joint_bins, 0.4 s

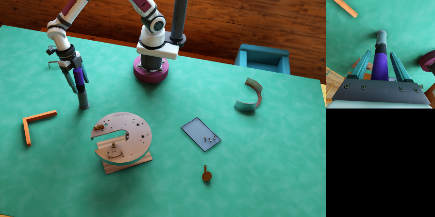R joints 49 29 105 0 65 -147, 284 -233 131, 10 26 -96, -94 35 0, 58. Camera 1067 175 1042, -63 -6 -77, -18 98 7

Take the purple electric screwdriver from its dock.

128 129 128 129 127 129 57
